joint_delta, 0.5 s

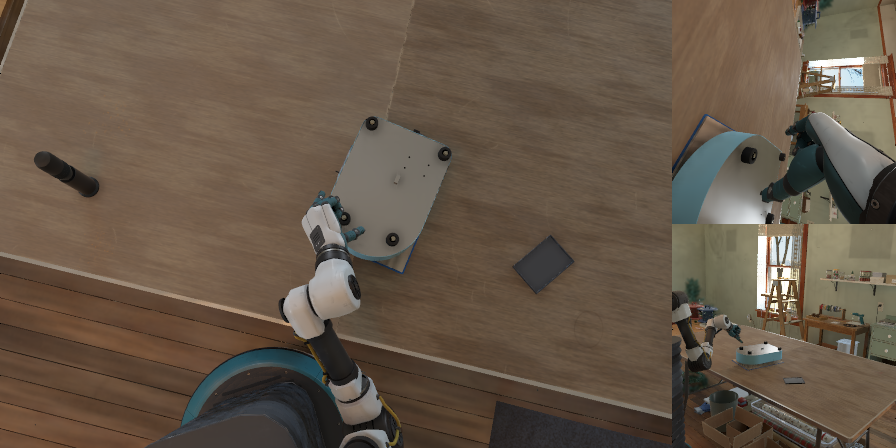R joints 3 19 127 0 -71 -35, 471 -359 155, 38 -60 -70, 86 50 3, 62, tips 15 -6 124, 15 99 126, 7 43 74, -10 41 66, -21 39 59. Torso joints 319. Base. Camera 247 -281 1259, 18 -6 -98, -29 -96 0

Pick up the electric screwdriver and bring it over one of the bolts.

R501494504497496496499t500500500i500500500m500500500r500500500l500500500 B539586608
